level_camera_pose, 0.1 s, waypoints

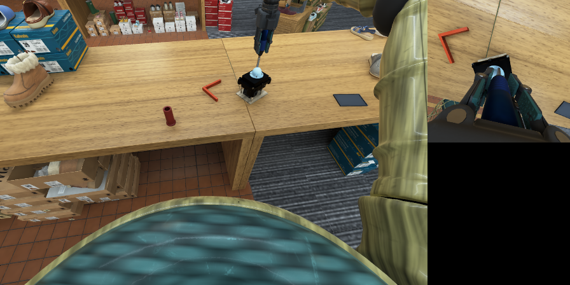R 225 410 855, 0 100 0, 99 0 15, 31. Base. Camera 656, 0 81 59, 100 0 0
R556603464500600500599500515031 B500500500

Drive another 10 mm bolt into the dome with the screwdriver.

R556604464501600499599499515000 B499500500
